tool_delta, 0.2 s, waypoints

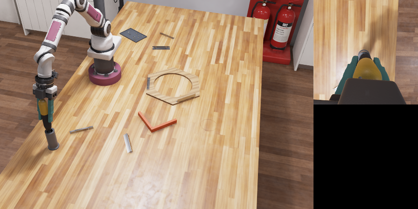R -414 941 971, -10 96 -28, -95 -1 30, 31. Camera 1107, 1 66 75, 100 -2 0

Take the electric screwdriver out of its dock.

R519500439500500500490
